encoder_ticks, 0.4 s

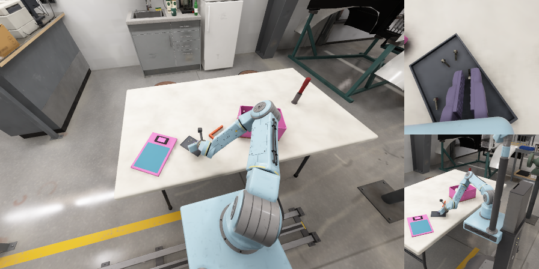R joints 36 83 45 123 22 -69 138, 578 55 777, 77 18 -61, 24 -97 1, 11. Torso joints 584. Base. Camera 14 166 1566, 61 -16 -78, -25 -97 0
2461,2995,2563,3449,2304,1263,3620,11,584,0,0,2048

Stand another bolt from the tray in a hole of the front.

2461,2995,2563,3449,2304,1263,3620,0,584,0,0,2048
